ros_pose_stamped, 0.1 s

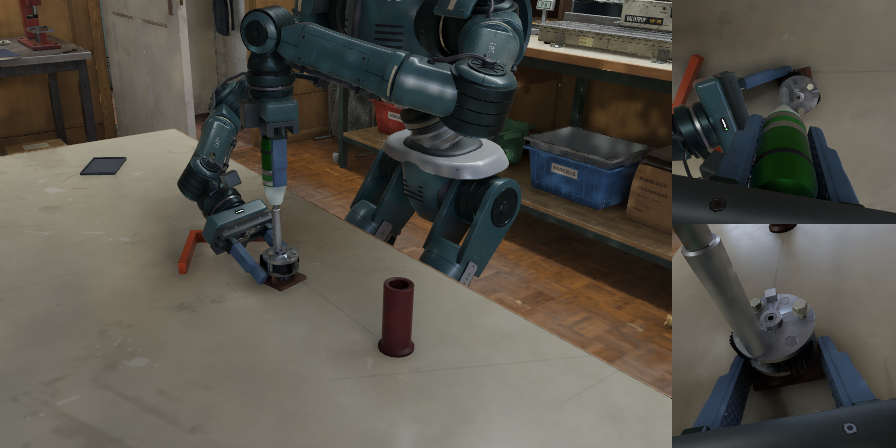R 451 187 15, -18 85 -50, 98 20 0, 55. L 442 182 170, -1 0 -100, 26 97 -1, 37. Base. Camera 926 1011 499, -54 -75 -40, -81 58 0
right_pose: {position: {x: 0.4513, y: 0.1866, z: 0.0154}, orientation: {x: -0.548, y: -0.670, z: -0.314, w: 0.389}}
right_gripper: {position: 0.0551}
left_pose: {position: {x: 0.4424, y: 0.1820, z: 0.1704}, orientation: {x: -0.132, y: -0.991, z: 0.002, w: 0.007}}
left_gripper: {position: 0.0371}
base: {forward: 0.0000, left: 0.0000, turn_left: 0.000}

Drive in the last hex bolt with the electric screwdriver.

right_gripper: {position: 0.0456}
left_pose: {position: {x: 0.4425, y: 0.1820, z: 0.1740}, orientation: {x: -0.132, y: -0.991, z: 0.003, w: 0.007}}
left_gripper: {position: 0.0272}
